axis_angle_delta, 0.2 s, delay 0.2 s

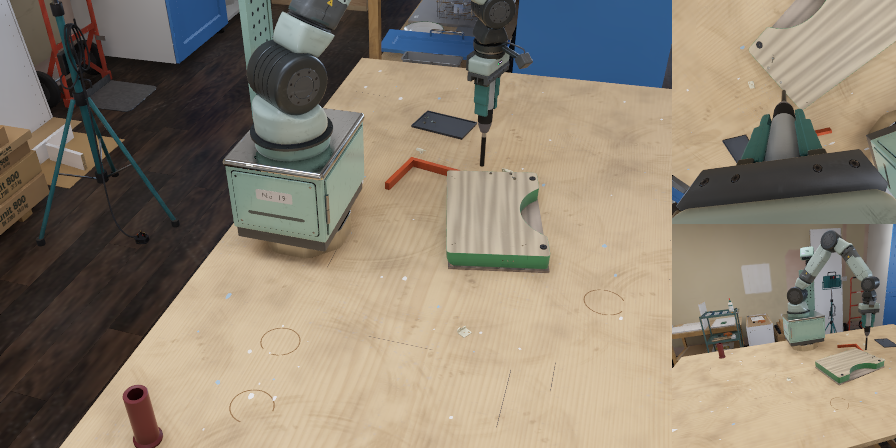R 329 276 971, 1 0 -100, -31 -95 -1, 32. Camera 557 -1236 1749, -30 76 -58, 94 34 -5

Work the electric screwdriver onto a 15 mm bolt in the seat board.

position: 0.0 0.0 0.1; gripper: 0.0
